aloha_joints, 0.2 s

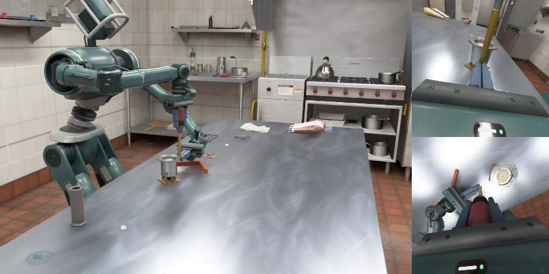R joints 88 27 -84 91 -92 95 -97, 488 -97 216, 1 -1 -100, -34 -94 1, 35. L joints 52 15 -83 54 -19 52 -114, 488 -87 70, -8 -99 -12, -100 8 1, 2. Torso joints 394. Base. Camera 1100 -1589 553, -31 92 -24, 95 32 1
[0.910, 0.259, -1.453, 0.938, -0.338, 0.913, -1.994, 0.01, 1.533, 0.476, -1.470, 1.585, -1.607, 1.661, -1.694, 0.32, 0.394, 0.000, 0.000, 0.000]

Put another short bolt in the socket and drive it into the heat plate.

[0.912, 0.261, -1.454, 0.943, -0.337, 0.911, -1.993, 0.11, 1.531, 0.478, -1.471, 1.588, -1.609, 1.656, -1.692, 0.00, 0.394, 0.000, 0.000, 0.000]
